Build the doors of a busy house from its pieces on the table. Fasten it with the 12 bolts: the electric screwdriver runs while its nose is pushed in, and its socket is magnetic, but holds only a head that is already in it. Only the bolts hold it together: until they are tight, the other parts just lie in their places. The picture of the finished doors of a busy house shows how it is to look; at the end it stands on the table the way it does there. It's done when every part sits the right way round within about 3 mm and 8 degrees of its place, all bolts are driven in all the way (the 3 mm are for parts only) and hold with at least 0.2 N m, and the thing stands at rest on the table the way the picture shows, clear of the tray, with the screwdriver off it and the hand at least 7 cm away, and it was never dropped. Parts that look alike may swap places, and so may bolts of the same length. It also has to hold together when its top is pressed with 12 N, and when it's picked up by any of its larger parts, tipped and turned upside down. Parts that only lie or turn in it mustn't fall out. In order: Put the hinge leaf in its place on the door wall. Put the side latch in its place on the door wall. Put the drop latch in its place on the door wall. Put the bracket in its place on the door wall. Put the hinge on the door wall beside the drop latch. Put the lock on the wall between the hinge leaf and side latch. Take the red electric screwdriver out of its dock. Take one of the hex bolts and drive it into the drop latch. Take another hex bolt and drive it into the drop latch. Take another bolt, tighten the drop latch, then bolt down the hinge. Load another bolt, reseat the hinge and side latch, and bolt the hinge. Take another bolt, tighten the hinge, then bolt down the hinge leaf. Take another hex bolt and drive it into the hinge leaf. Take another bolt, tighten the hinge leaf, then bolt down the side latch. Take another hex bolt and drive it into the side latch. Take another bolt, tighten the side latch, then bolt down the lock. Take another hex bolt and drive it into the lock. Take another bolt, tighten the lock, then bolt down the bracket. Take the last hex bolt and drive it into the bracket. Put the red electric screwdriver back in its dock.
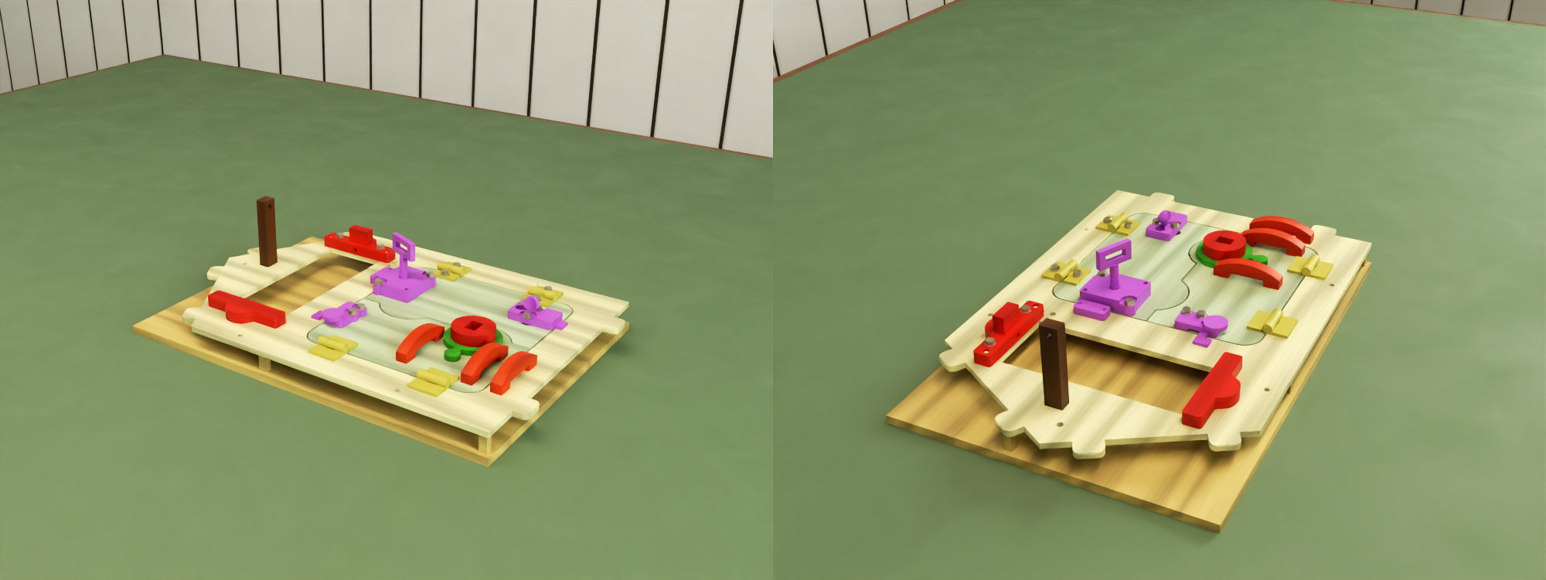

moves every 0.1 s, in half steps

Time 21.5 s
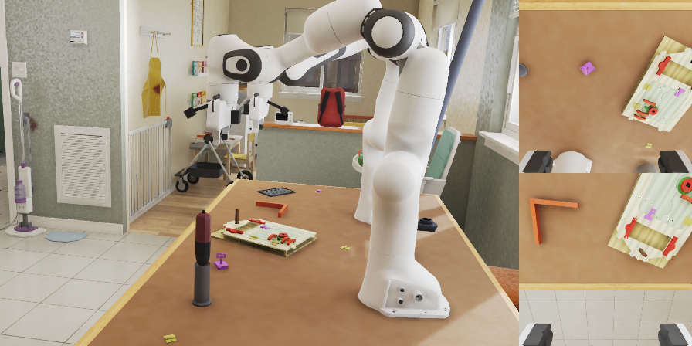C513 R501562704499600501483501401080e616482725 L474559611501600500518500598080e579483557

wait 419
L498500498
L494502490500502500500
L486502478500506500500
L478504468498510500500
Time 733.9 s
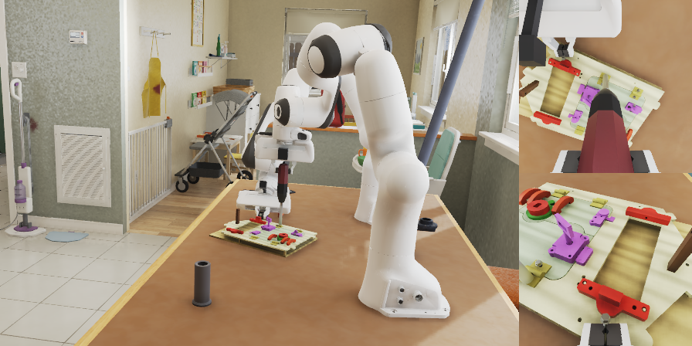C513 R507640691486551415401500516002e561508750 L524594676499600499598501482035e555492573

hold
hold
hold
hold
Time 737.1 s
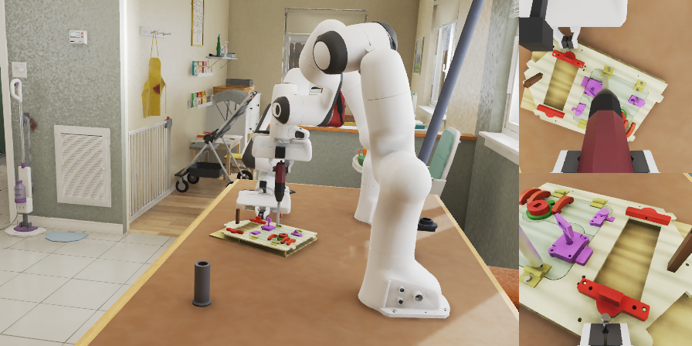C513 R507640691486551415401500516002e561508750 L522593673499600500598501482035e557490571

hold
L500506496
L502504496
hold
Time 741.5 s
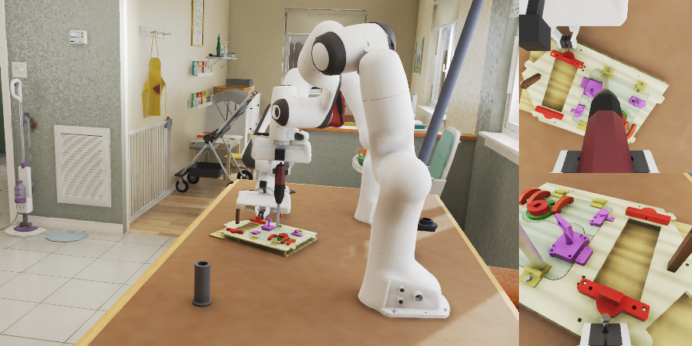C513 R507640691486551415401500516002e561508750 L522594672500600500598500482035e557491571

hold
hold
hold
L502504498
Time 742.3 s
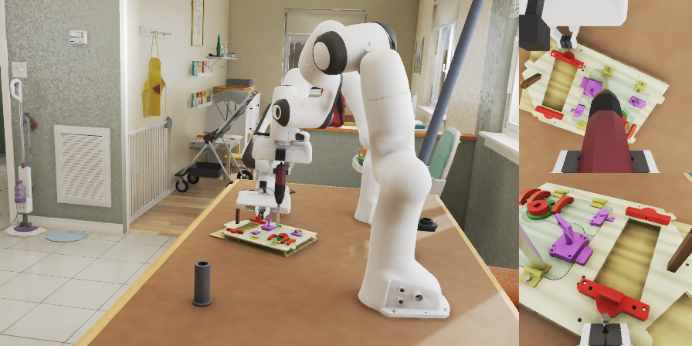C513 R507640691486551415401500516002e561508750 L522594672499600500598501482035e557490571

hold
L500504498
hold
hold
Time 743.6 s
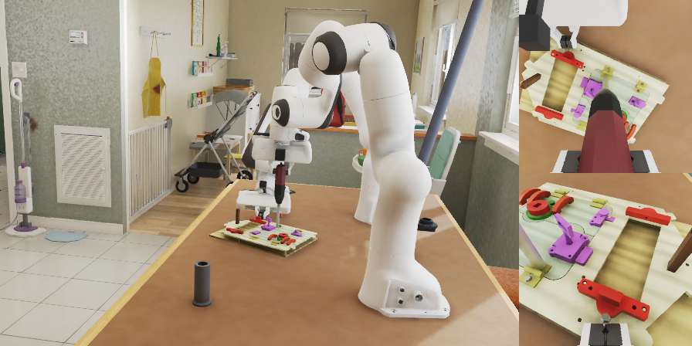C513 R507640691486551415401500516002e561508750 L522594672499600500598501482035e557491571

L498494502
L498492502
L498488500
L500482500
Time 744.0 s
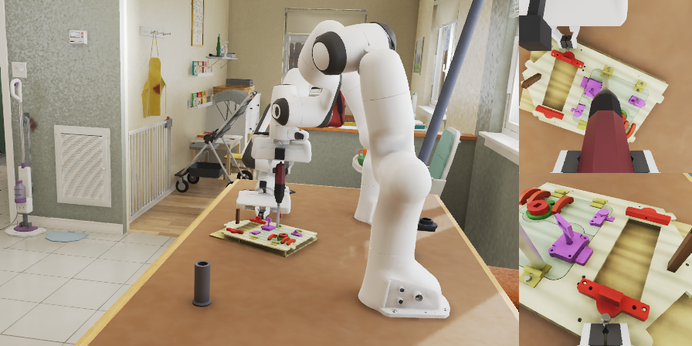C513 R507640691486551415401500516002e561508749 L522594672500600500598500482035e557490571

L502482500
hold
hold
hold
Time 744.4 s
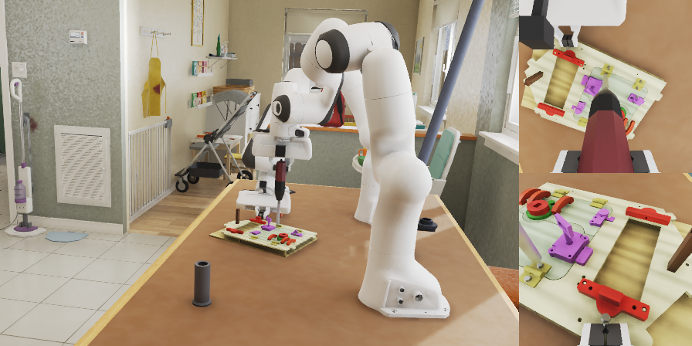C513 R507640691486551415401500516002e561508750 L522591672499600499598501482035e559490571

L500498502
hold
hold
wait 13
R500504500 L500494500
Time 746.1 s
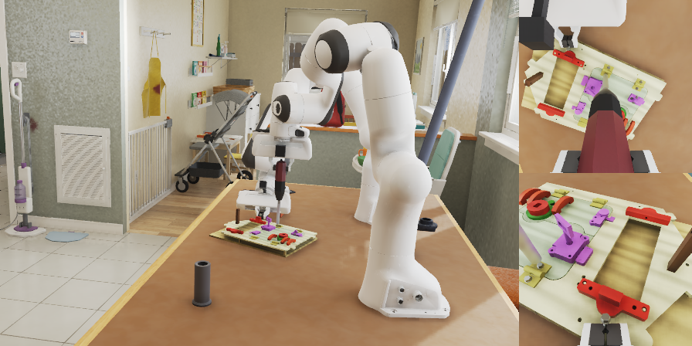C513 R507640691486551415401500516002e561508749 L522591673499600499598501482035e558490571

R500498502 L500482500
R500490504 L496466502
R502478506 L486452514e500498496
R502468512 L472442526
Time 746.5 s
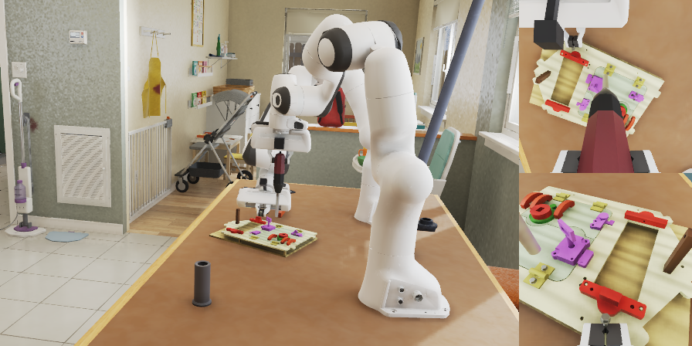C513 R508637692486551415401500517002e563506749 L520584674499600499598501482035e560489570

R496456522498496498500 L460438538
R488448528490490498500 L454436548
R476448528476476498500 L448438554
R472454524464468498500 L446440556
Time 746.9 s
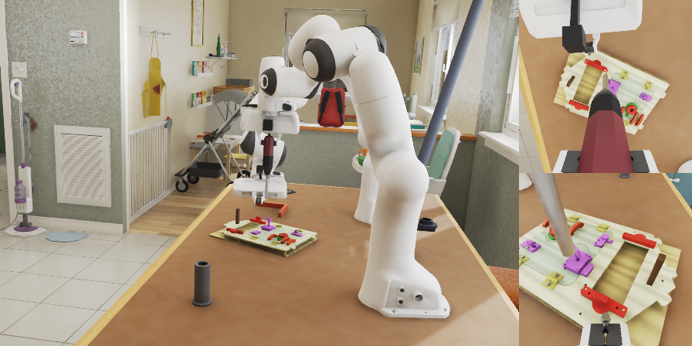C513 R504626697497541409400502504002e568502750 L510570685500600499598500482035e551494574

R476462524464470498500 L448444552
R480466518466476500500 L456450546
R484472514472482500500 L464460542
R486478512476486500500 L472472542
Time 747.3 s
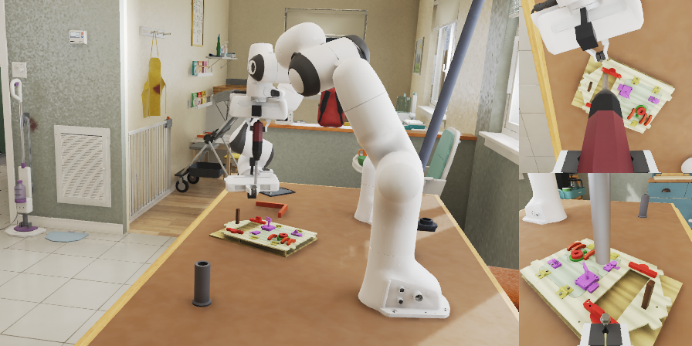C513 R500619701513521403401502487002e563510758 L500561694500600499598500482035e544502582

R486482510480490500500 L482482540
R490486508484492500500 L490488536
R492490506490496500500 L494492530
R496494504494498500500 L496496524
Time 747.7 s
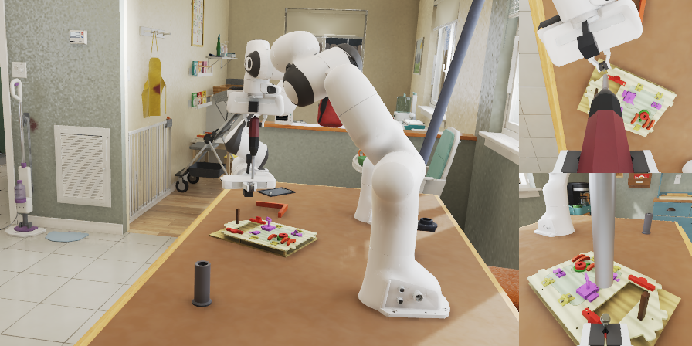C513 R498616702518511402402501482002e561515762 L498559702500600499598500482035e541508589

R498496502496498500500 L498498518
L500498512
L500496506
R500500500
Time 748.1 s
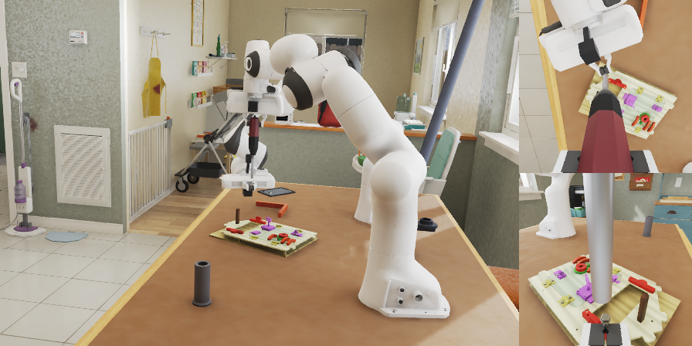C513 R498616703519510402402500481002e561516762 L498559704499600499598500482035e541510592

hold
hold
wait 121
L500500498
L500508498
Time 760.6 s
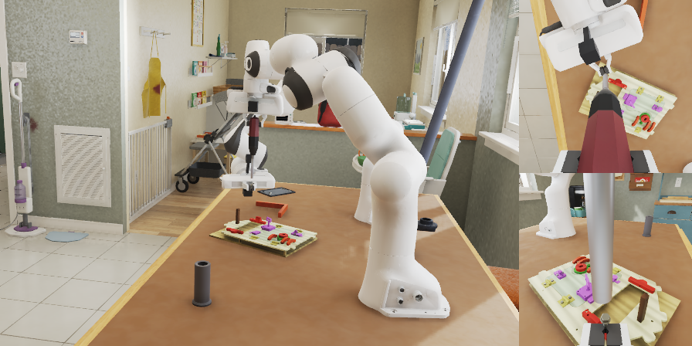C513 R498616703519510402402500481002e561516762 L498559704499600499598501482035e541510592

L498514496
L500514496
L500512498
R500498500 L500508500
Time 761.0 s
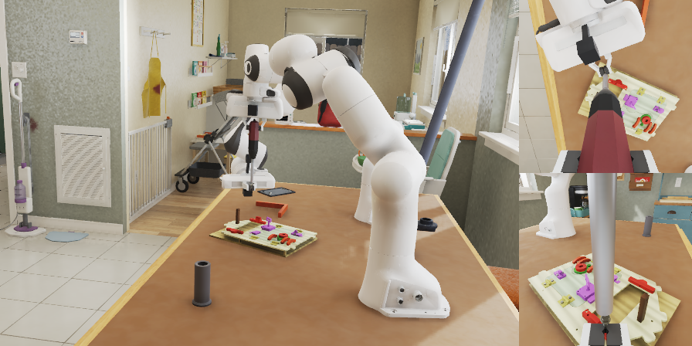C513 R498616703519510402402500481002e561516762 L498562703499600499598501482035e540510591

L500506498
hold
L500500500
L498500500
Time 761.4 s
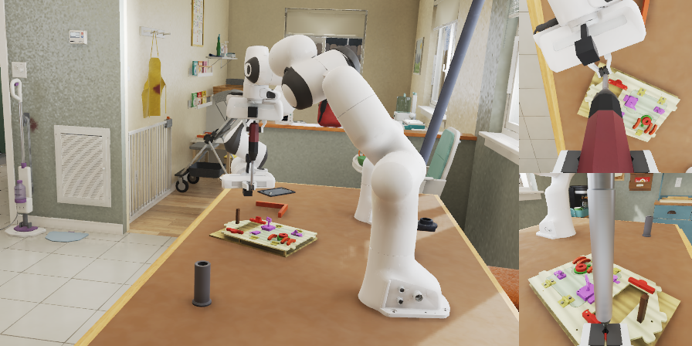C513 R498616703519510402402500481002e561515762 L498564703499600499598501482035e540510591

L498502500
L500502500
L500502500
L500504500
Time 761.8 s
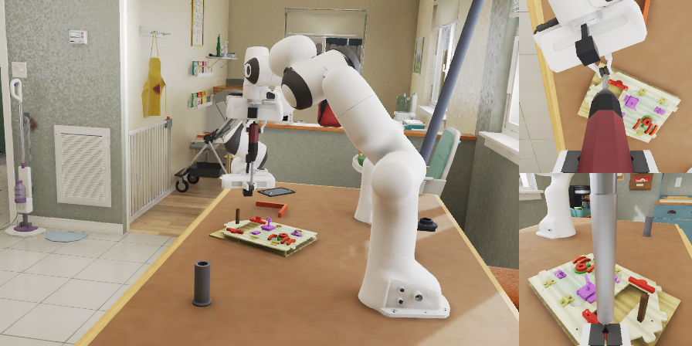C513 R498616703518510402402500481002e561515762 L498564703499600499598501482035e540510591

L500506500
L500508500
L500508498
L500508498
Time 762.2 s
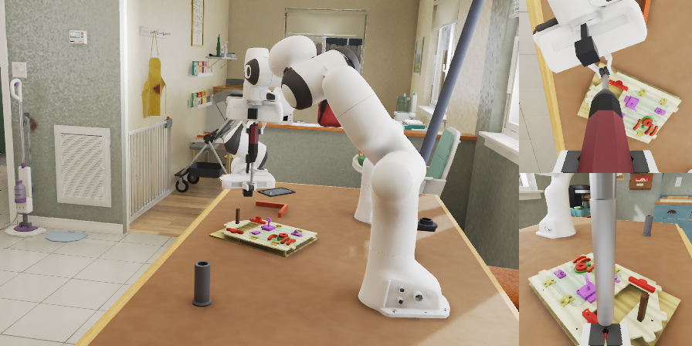C513 R498616703519510402402500481002e561516762 L498565703499600499598501482035e540510591

L500508500
L498510500
hold
hold
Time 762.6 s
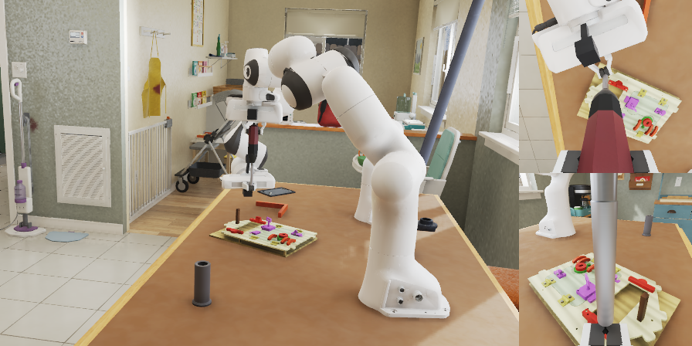C513 R498616703518511402402500482001e561516762 L498566703500600499598500482035e540510591

L500508498
hold
hold
hold
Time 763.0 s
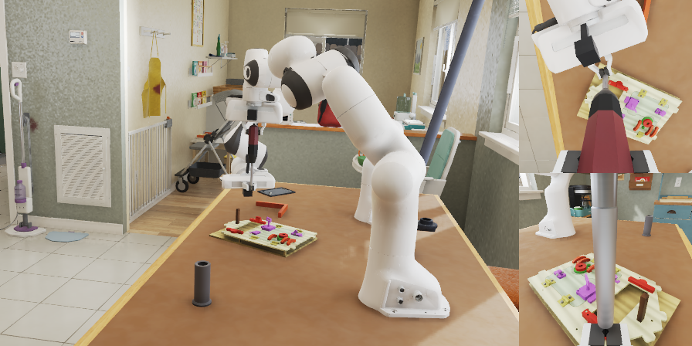C513 R498616703518510402402500482001e561516762 L498566703500600500598500482035e540510590

L500504500
R500498500 L500500500
L500496500
L500496500
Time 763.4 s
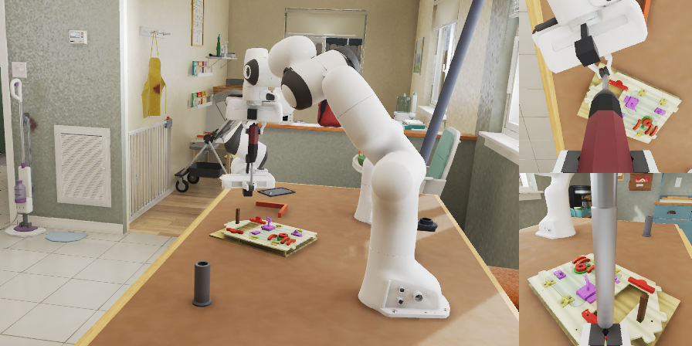C513 R498616703518510402402500481002e561516762 L498565703499600499598500482035e540510591

L500496500
hold
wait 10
R500500500500500500514
R500500500500500500510 L500496500
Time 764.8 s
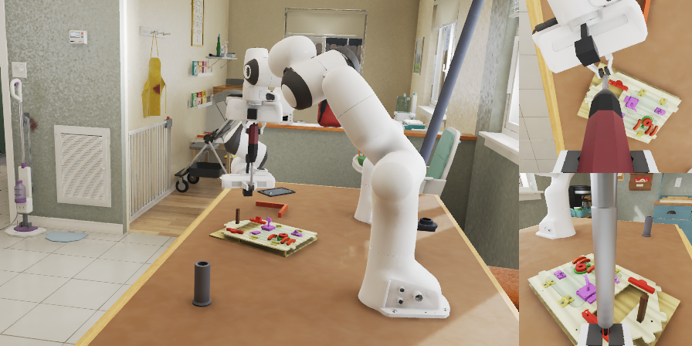C513 R498616703518510402402500482012e561515762 L498565703499600499598500482035e540510591

hold
hold
hold
hold
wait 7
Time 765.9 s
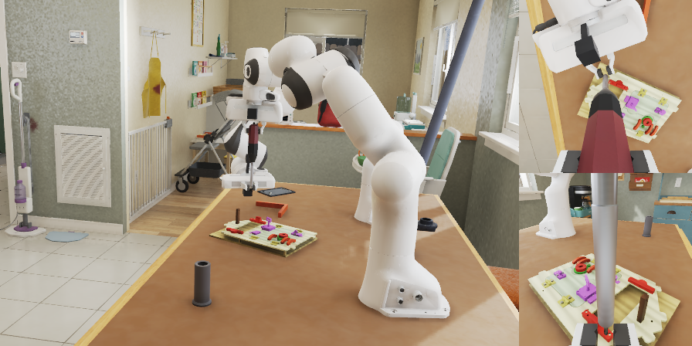C513 R498616703518510402402500481012e561515762 L498565703499600499598501482035e540510591

hold
hold
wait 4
R500502502 L500496498
R496502514 L502492486
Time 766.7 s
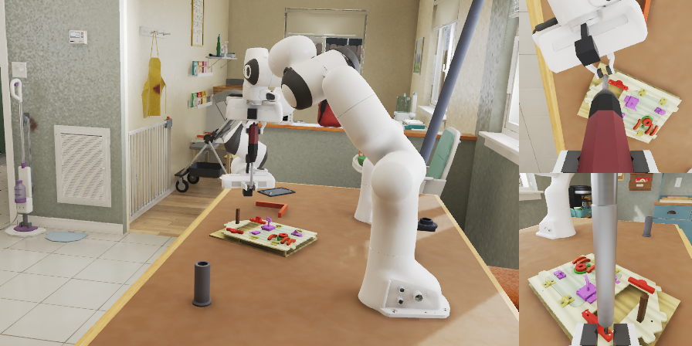C513 R498616703518510402402500481012e561516762 L498565703499600499598500482035e540510591

R494504532500500500497 L506488470
R496508554502500502506 L510494450
R502512568508500504500 L512508436e516456440
R510514578524500510500 L512524420500500498500
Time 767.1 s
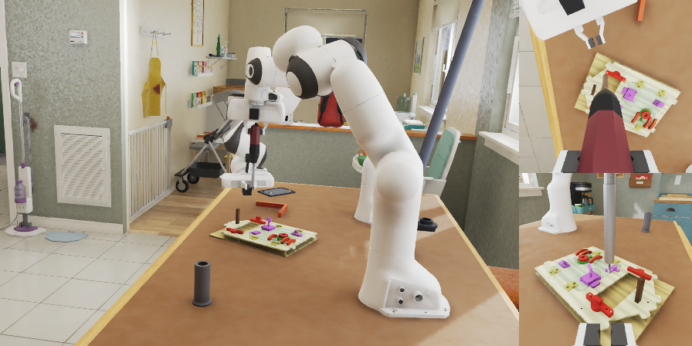C513 R497617711518512402402500482008e562517765 L499564695499600500598501482035e543502581

R516514586538498518500 L512534412
R520516596544496520500 L510538408
R525520604544496518500 L510540408500500500500
R527520606544494518500 L510536412
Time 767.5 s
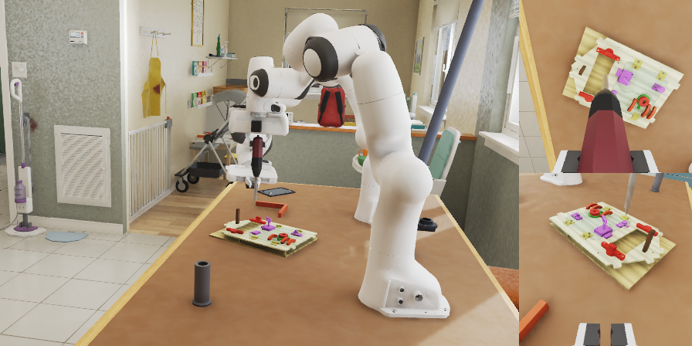C513 R502621734516543411403492479008e569508762 L502573674499600501598501481035e553492569

R527520604544492518500 L512532420
R525520600544492518500 L508528430
R521520600544492516500 L508526442500500500500
R521518602544492516500e526480492 L504522456
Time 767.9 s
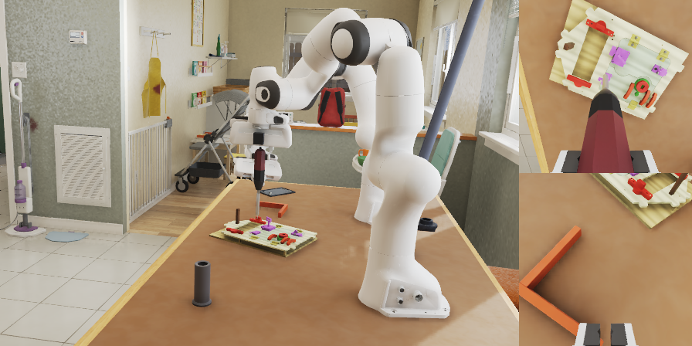C513 R506625753513567427405487472008e574502759 L504580660500600501598501481035e568486567

R523516604544490514500 L504520468
R525516602544490514500 L502518480
R524516596546490514500 L502518490
R520514598546490514500 L500516496
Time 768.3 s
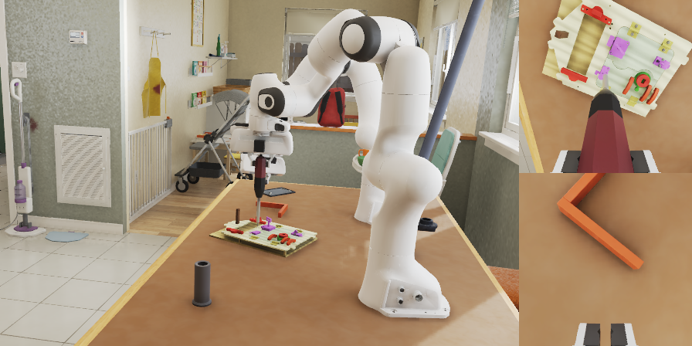C513 R512629778508589456409488460008e579498758 L504585654499600501598501481035e571485567

R516514598544488512500 L500510500
R514514592542490510500 L500504502
R514516580540490508500
R514514564536492508500
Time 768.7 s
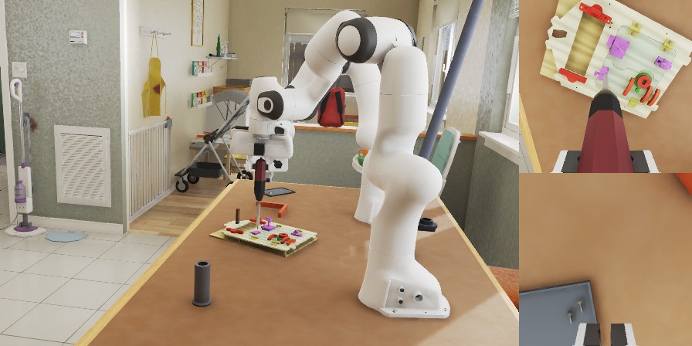C513 R515632798503599484413495450008e579498758 L504587654499600501598501481035e569486567

R512512550532492506500
R510512542522494504500
R508516534512498502500
R506522524506500502500
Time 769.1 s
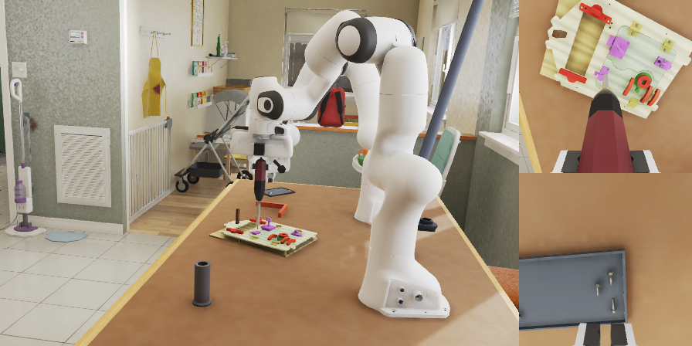C513 R517634808500600500415500447008e578499759 L504587654499600501598501481035e569486567

R502524510
R502522504
R500514502
R500508500
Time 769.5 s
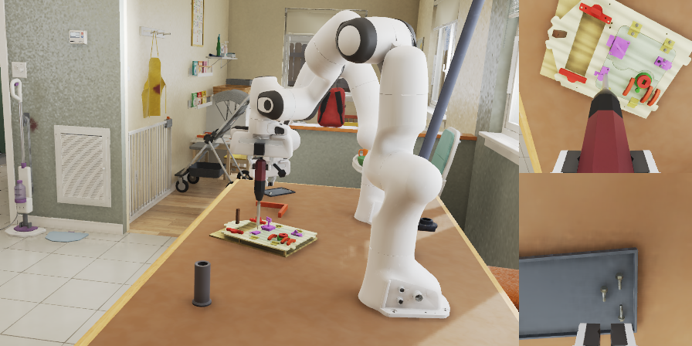C513 R518639810500600501416501446008e576502761 L504587654499600501598501481035e569486567

hold
hold
hold
hold
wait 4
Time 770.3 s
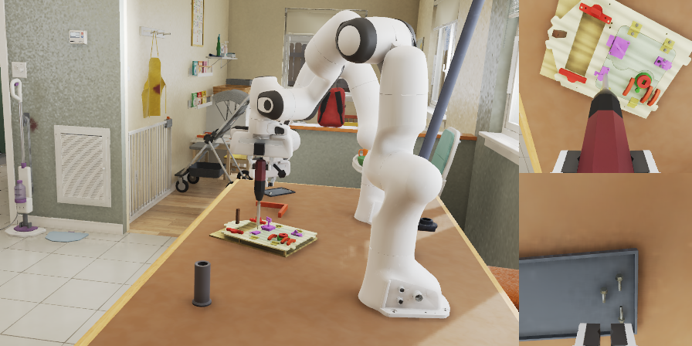C513 R518639810500600502416501446008e575502761 L504587654499600501598501481035e569486567

hold
hold
hold
hold
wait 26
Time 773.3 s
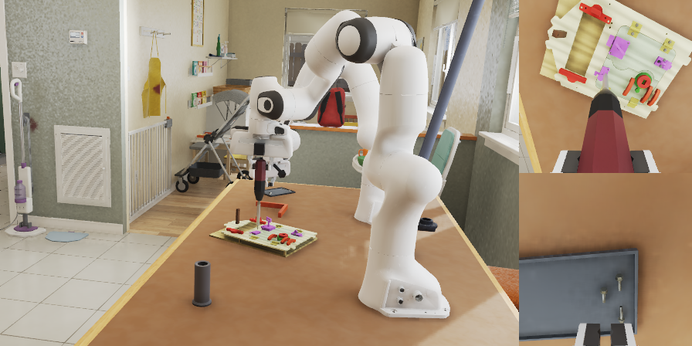C513 R518639810500600502416501446008e575502761 L504587654499600501598501481035e569486567

hold
hold
hold
hold
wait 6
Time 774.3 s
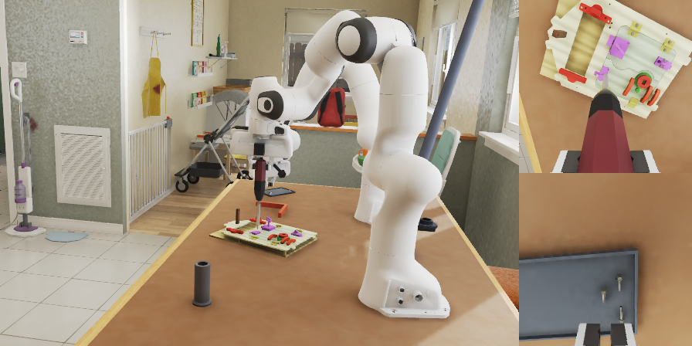C513 R518639810500600502416501446008e575502761 L504587654499600501598501481035e569486567

hold
hold
hold
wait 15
R500510500 L500502498
